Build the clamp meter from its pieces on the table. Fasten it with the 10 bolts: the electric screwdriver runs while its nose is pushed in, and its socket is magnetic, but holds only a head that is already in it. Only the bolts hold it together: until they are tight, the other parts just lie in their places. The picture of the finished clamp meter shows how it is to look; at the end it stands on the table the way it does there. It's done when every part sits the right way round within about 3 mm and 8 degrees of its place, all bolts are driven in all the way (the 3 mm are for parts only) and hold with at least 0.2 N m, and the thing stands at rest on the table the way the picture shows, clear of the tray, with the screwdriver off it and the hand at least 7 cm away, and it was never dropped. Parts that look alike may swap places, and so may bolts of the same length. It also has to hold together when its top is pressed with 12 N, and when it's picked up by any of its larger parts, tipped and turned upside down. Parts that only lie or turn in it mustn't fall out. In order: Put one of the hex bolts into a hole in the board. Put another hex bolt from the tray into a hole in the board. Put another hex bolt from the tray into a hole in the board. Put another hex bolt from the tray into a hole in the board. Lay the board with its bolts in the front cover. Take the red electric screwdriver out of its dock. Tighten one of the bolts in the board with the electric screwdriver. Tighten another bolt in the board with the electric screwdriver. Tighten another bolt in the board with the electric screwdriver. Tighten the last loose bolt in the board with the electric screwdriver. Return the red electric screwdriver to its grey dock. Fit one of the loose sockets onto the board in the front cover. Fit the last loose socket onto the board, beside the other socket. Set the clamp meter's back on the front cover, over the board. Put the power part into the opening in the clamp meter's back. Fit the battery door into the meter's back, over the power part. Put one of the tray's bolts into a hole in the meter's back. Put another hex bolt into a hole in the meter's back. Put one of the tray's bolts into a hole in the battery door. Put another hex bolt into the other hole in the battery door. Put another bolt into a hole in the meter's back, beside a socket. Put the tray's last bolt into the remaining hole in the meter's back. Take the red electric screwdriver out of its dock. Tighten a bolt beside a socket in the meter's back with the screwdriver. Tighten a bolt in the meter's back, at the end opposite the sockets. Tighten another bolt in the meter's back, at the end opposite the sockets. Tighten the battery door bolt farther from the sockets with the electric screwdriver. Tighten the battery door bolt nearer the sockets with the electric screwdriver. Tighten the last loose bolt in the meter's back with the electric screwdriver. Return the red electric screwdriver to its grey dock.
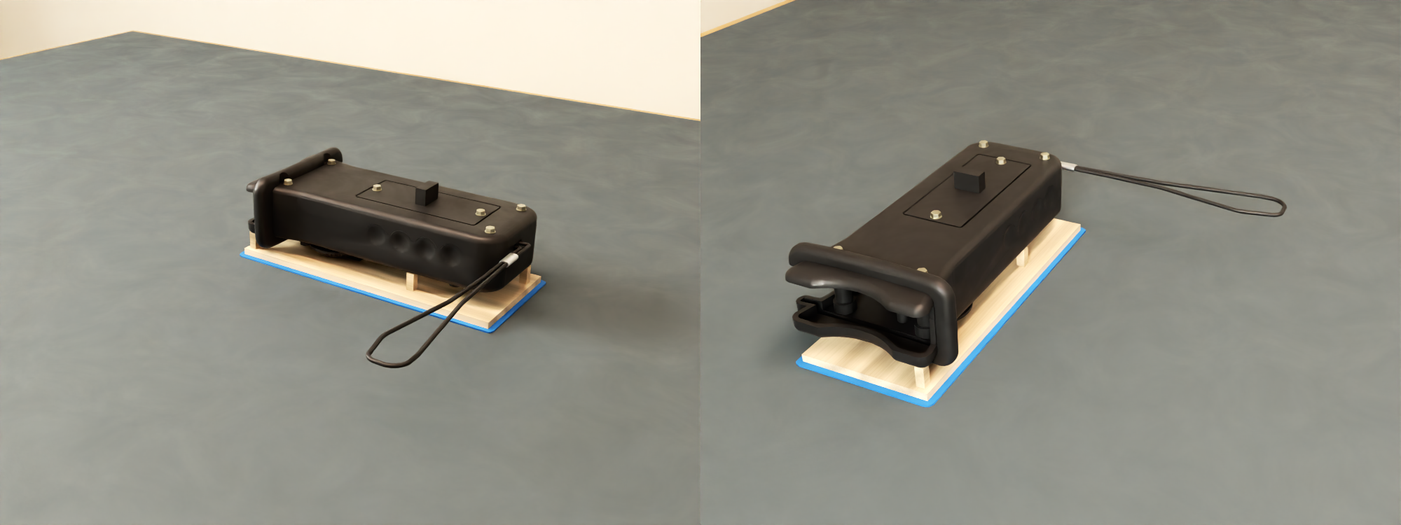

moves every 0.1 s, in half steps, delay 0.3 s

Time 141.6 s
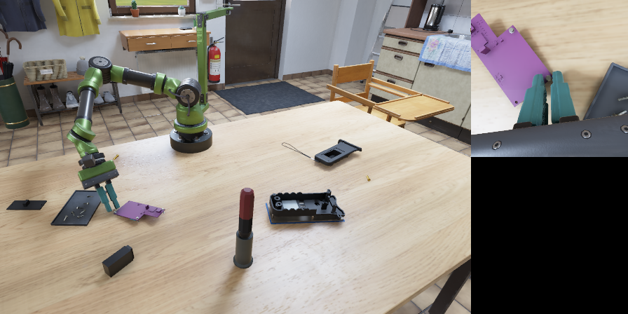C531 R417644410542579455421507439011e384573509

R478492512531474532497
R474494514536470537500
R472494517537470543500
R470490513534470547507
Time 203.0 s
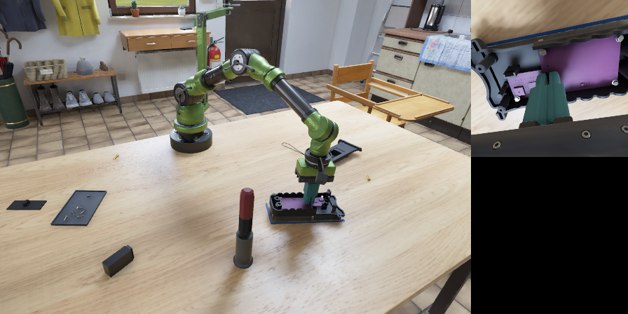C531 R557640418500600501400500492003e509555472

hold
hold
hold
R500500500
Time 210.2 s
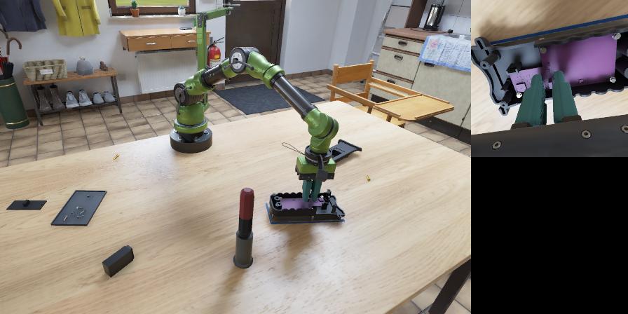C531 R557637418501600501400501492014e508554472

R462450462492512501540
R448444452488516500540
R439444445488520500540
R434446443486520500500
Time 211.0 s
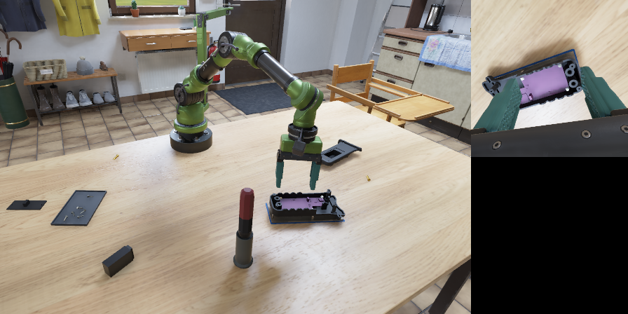C531 R538613401499599487401500512075e498543473

R429442448486520504500
R429444448486520504500
R440466451490516504500
R456496452494510503500
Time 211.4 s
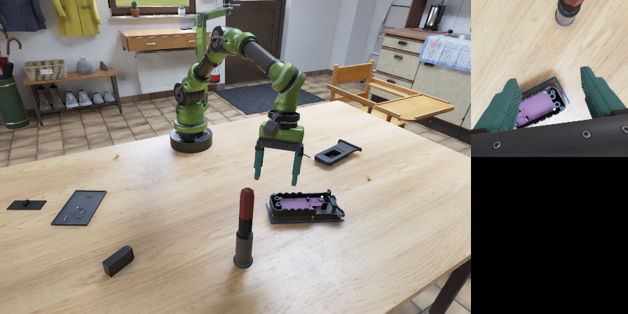C531 R522601389494597477404500527075e493540472

R469516458496506501500
R481524467498502500500
R493518481
R499508492
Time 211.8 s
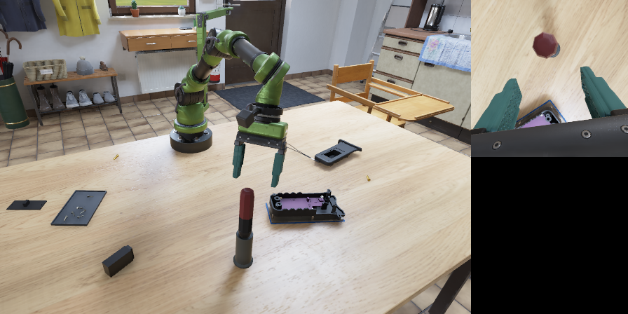C531 R512598379490596473407501536075e490543467

hold
hold
hold
hold
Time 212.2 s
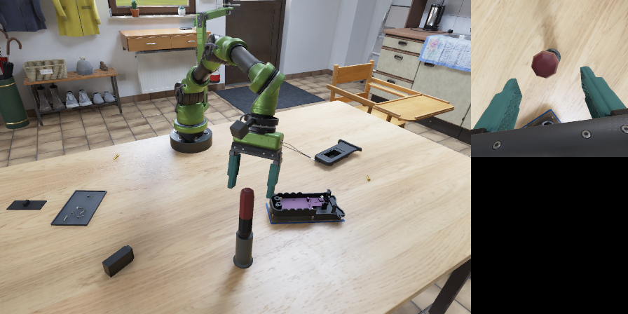C531 R510600376490596473407500536075e490545465

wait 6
R500504498
R497514492
R496526485
R495534479
R495536479
R495534481
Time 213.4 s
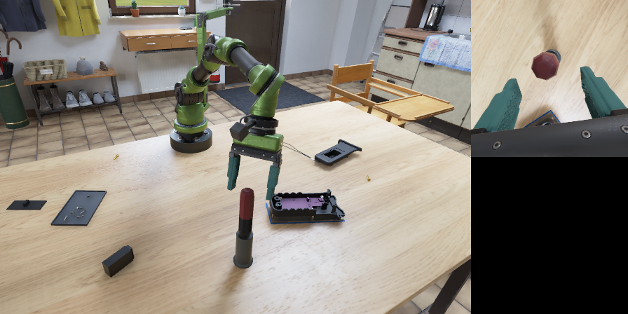C531 R510601375490596473407500536075e490546464

R493530483
R494524485
R494516489
R497508494
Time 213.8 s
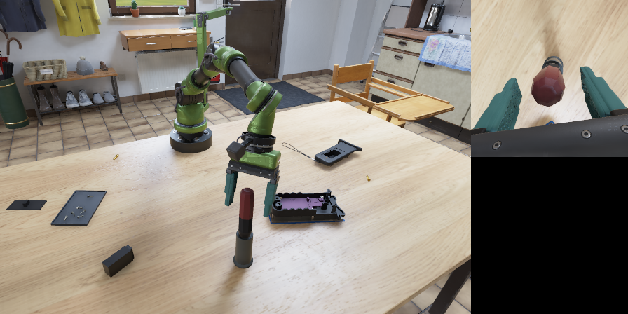C531 R509609371490596473407500536075e490551460

R500502498
hold
R500500500500500500460
R500500500500500500460
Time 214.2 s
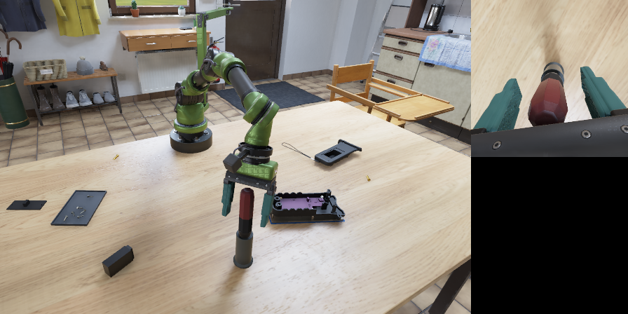C531 R508613368490596473407500536075e490553458

R500500500500500500460
R500500500500500500460
R500500500500500500460
R500500500500500500463
hold
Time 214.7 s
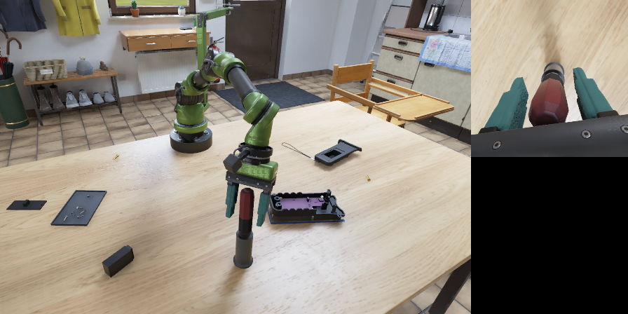C531 R508613368490596473407500536051e490554458

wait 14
R500498500
R500488500
R500474500
R500456500498500498500
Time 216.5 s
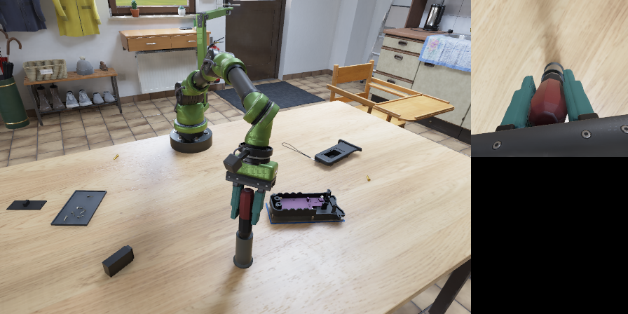C531 R508613368490596473407500536035e490554458

R498444502496500499500
R497434507494500499500
R495426509491500497500
R494420513489500496500
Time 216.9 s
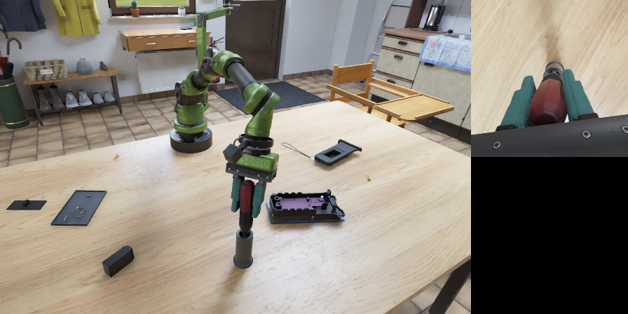C531 R508606368491595472407501536035e489553458

R495416517490498498500e495460535
R520444535496490499500
R553482556502482502500
R570506570507476503500
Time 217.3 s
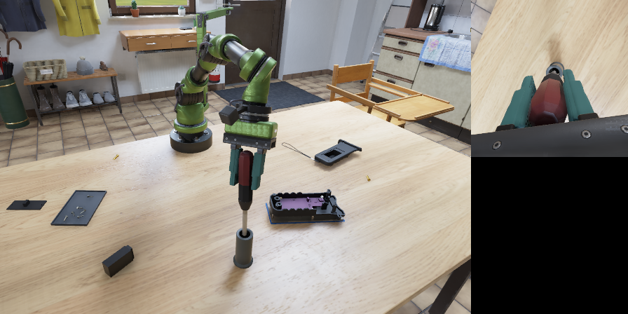C531 R507590371493593465407506536035e487545463

R572512574507474503500
R571512576507474503500
R571510578507474503500
R566510575505476503500
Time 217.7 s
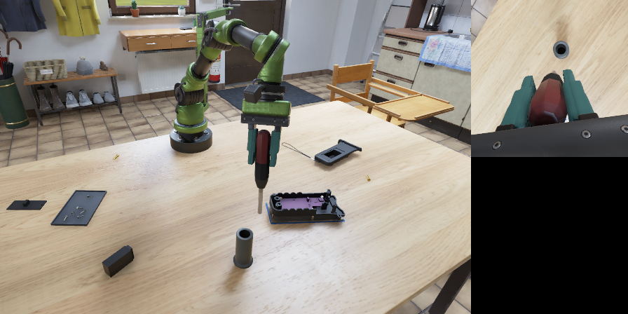C531 R518587384497594466402504522035e489537473

R560514572505478503500
R543524552505484503500
R523536529502492502500
R510542513502496500500
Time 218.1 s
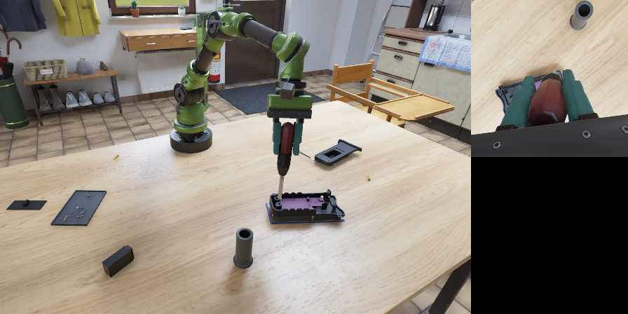C531 R533590400500595469400501503035e491532483

R505538505
R500524502
hold
hold
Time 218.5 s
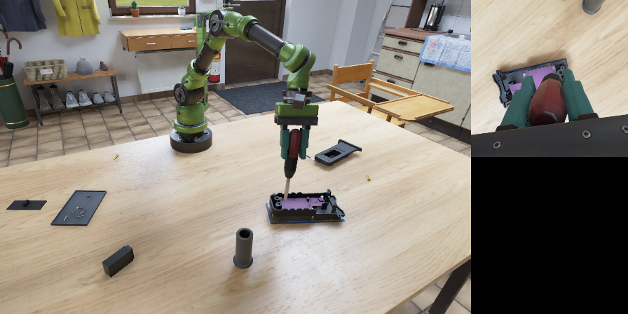C531 R538599406501596471400500496035e492531485

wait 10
R500498498
R499506494
R498514488500500498500
R498518488
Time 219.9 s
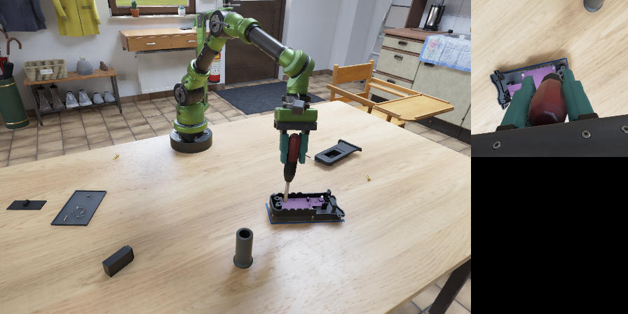C531 R538600406501596471400500496035e492531485

R501516494
R502512500
R500506502
R500502502
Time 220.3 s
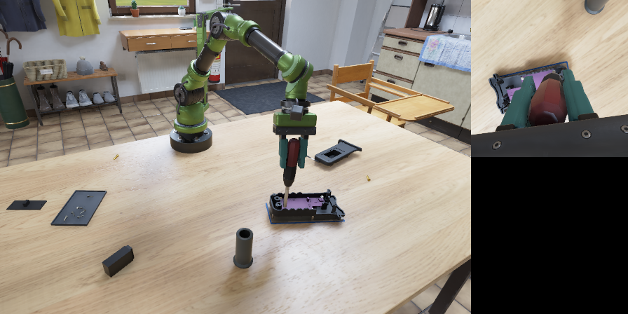C531 R538603404502596471400501496035e493533483

hold
hold
hold
hold
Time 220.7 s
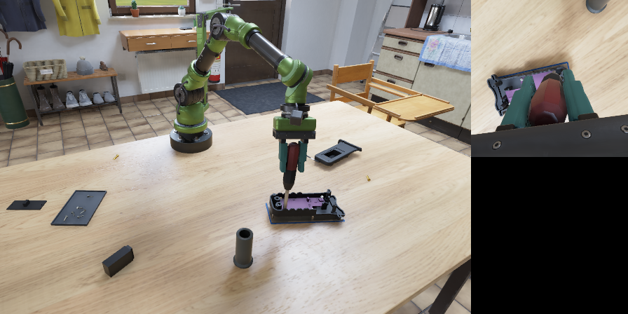C531 R538605404502596471400501496035e493533483

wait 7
R500500500
R500504500
R498504500
R498502500
R500500500
hold
R500502502
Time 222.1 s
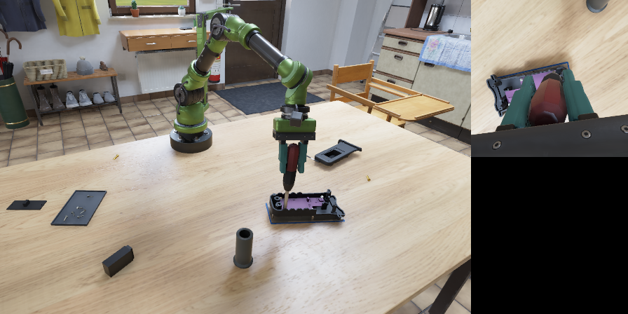C531 R538606404502596471400501496035e493533483

hold
R500502502
R500504502
hold
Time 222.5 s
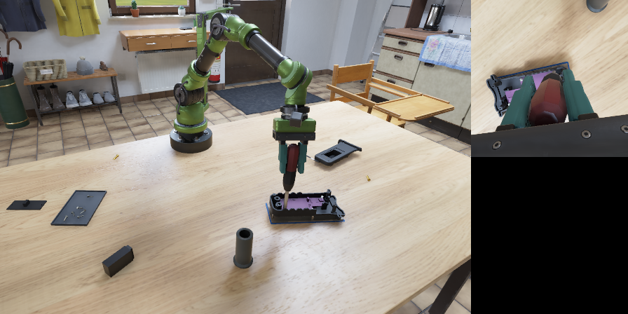C531 R538606404502596471400501496035e493533483

R502504502
hold
hold
R500506502
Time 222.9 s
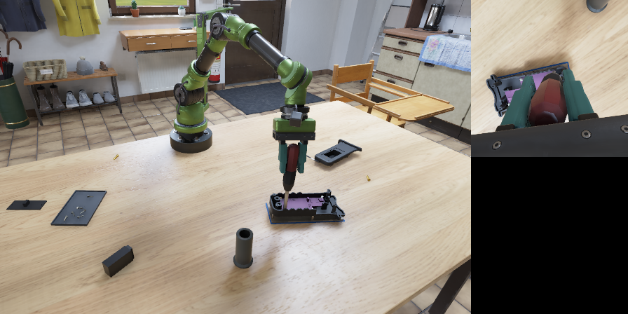C531 R538606404502595470400501496035e493533484

R500508502
R500508500
R500508500
R500510500
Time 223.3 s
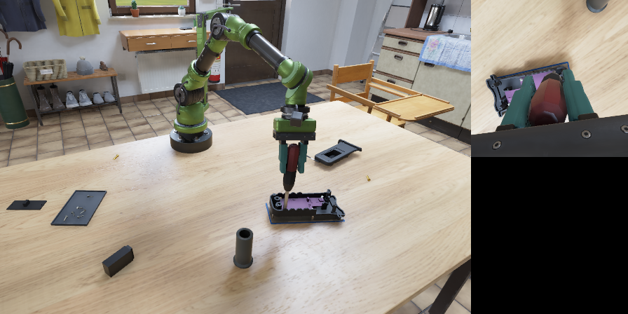C531 R538606405502595470400501496035e493533484

hold
R500510502
R500512502
hold
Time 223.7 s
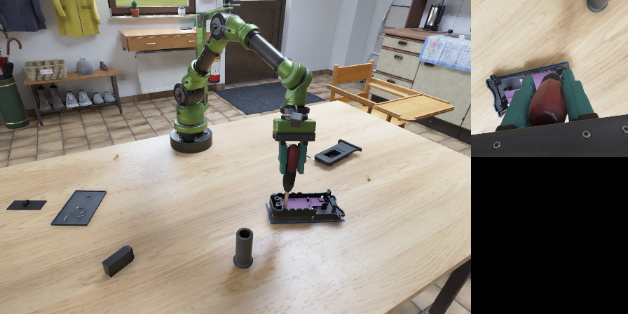C531 R538606404502596471400501496035e493533483

R500512500
hold
R500512500
hold
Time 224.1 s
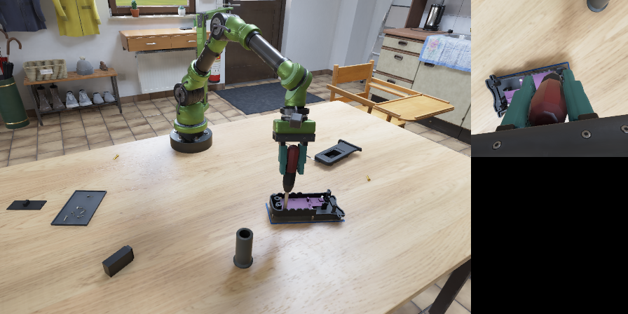C531 R538607404502595470400501496035e493533483

R500512502
hold
R502512502
hold
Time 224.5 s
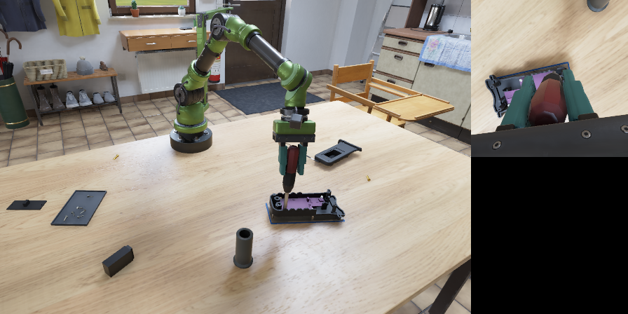C531 R538607404502596471400501496035e493533483

R500514500
hold
hold
hold
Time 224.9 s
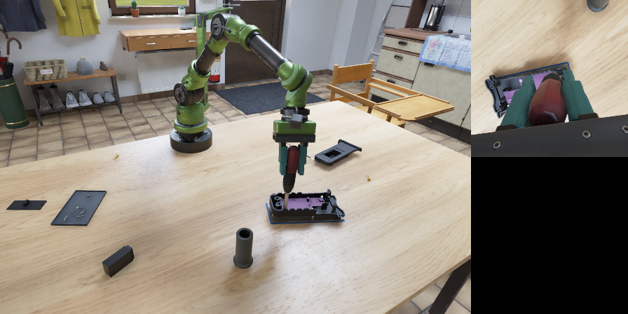C531 R538607404502595470400501496035e494533483

R500514500
hold
hold
R500514500
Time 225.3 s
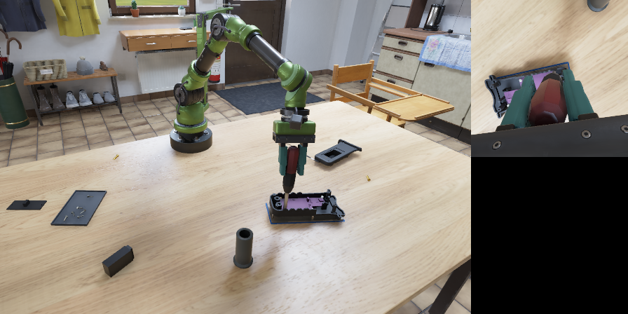C531 R538607404502596471400501496035e494533483

hold
R500516500
hold
hold
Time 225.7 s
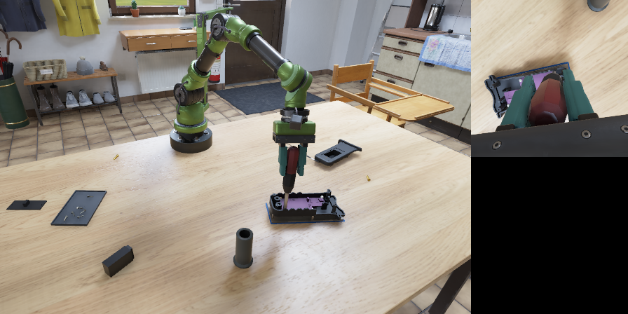C531 R538607404502596471400501496035e494533483

R500514502
hold
R500514502
hold
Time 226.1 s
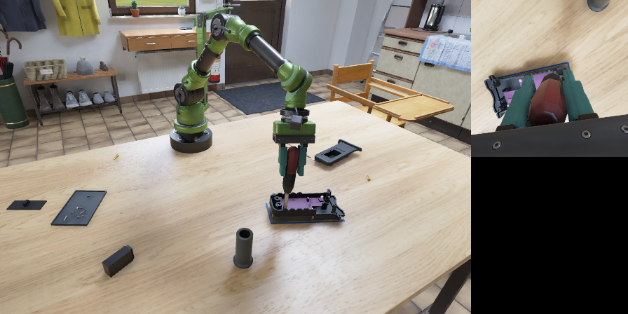C531 R538608404502596471400501496035e494533483

R500516502
hold
hold
hold
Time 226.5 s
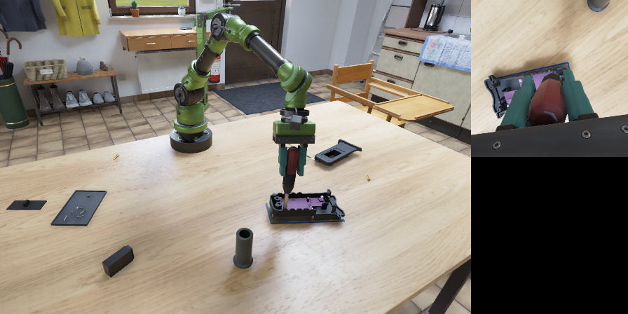C531 R538608404502595470400501496035e494533483

hold
hold
hold
hold
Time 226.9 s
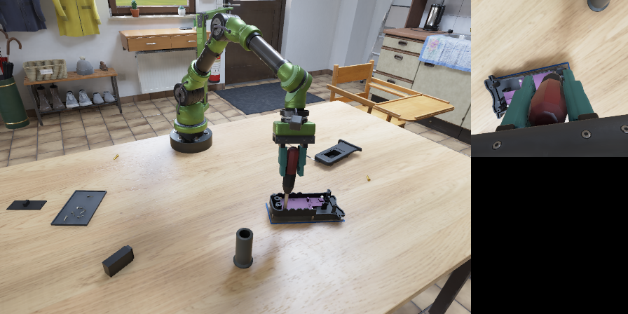C531 R538608404502595470400501496034e494533483

hold
hold
hold
hold
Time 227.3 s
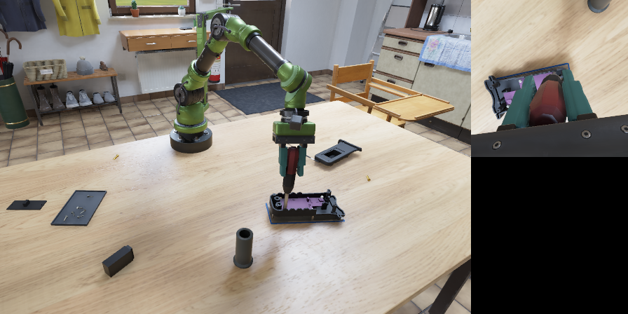C531 R538608404502595470400501496033e494533483

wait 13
R500508502
R500500502
R500496502
R500494502
R500494502
R502492502
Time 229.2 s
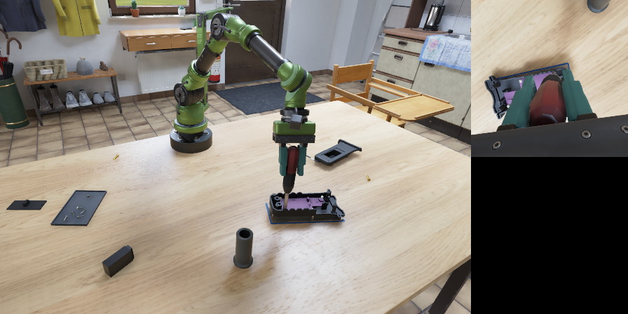C531 R538607404502595470400501496033e493533483

hold
R500492502
R501494504
hold
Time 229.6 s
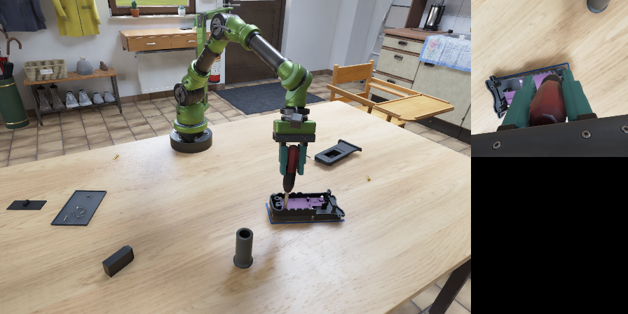C531 R538607404502595470400501496033e494533483

R501498504
R498500502
hold
R500500502
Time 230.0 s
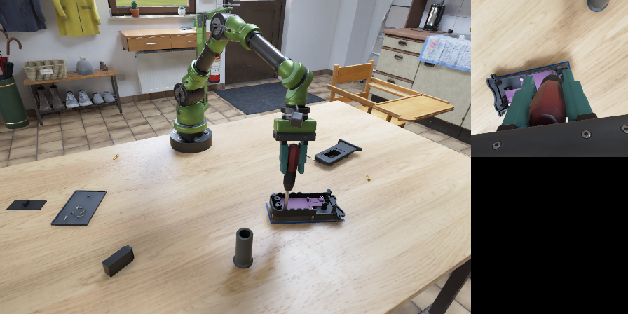C531 R538606405502596471400501496033e493533483

hold
hold
R500502500
R500504500
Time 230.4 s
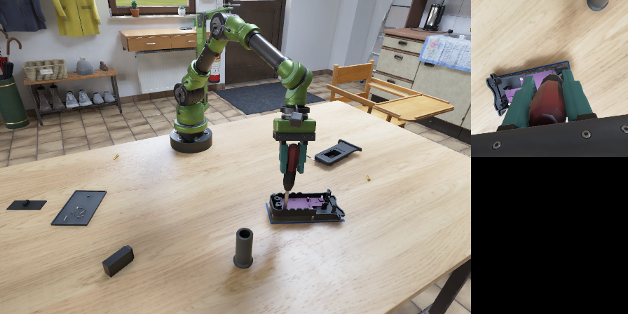C531 R538606405502596471400501496033e493533484

R500506500
R500508500
R500508500
R500510500
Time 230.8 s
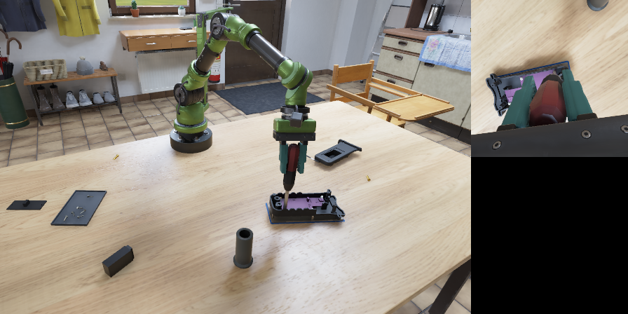C531 R538606405502596471400501496033e493533484

hold
R500510500
R498512502
hold
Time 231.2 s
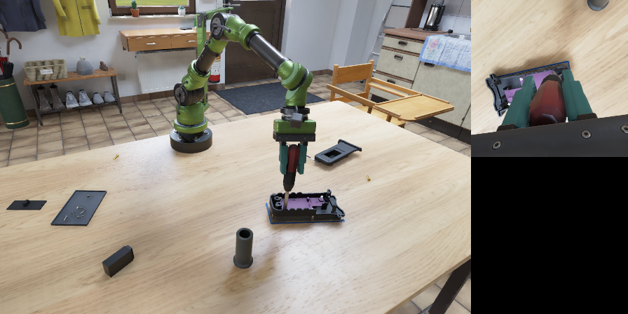C531 R538607405502596470400501496033e493533483

R501510504
hold
hold
R501510504
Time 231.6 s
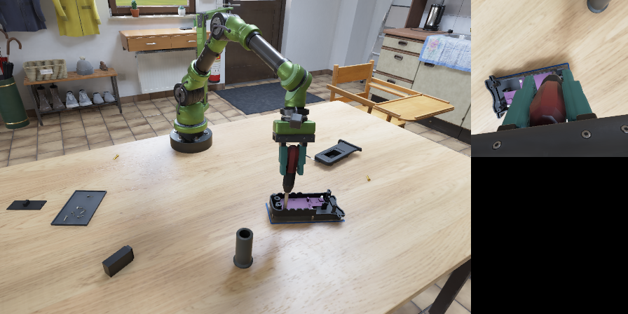C531 R538607404502595469400501496033e493533484

hold
hold
R501510504
hold
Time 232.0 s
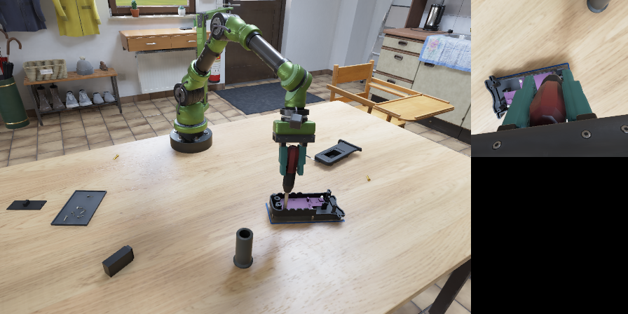C531 R538607404502595469400501496033e493533484

R501512504
hold
hold
R501512504
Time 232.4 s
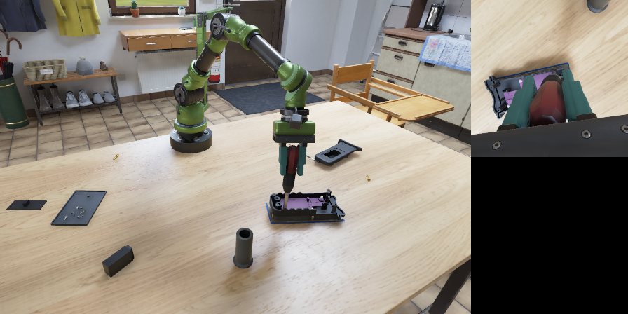C531 R538607404502595469400501496033e493533483

hold
hold
R501512504
hold
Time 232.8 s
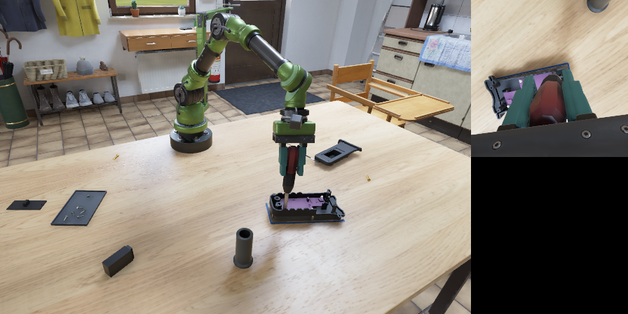C531 R538608404502595470400501496033e493533483

hold
R501514504
hold
R501514506
hold
R501516504
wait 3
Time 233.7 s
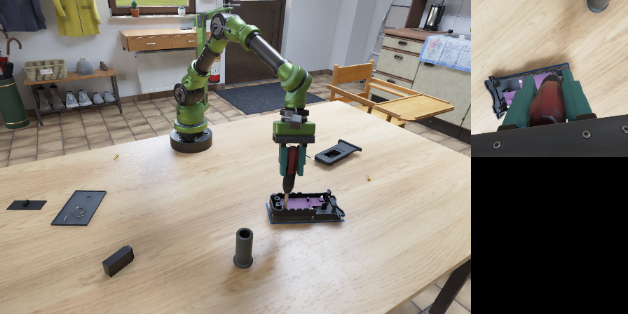C531 R538608404502595469400501496033e493533484

R501518504
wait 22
R501508504
R501498504e505500503
R501496504502496500500
R503498504502490500500
R500470502504492499500
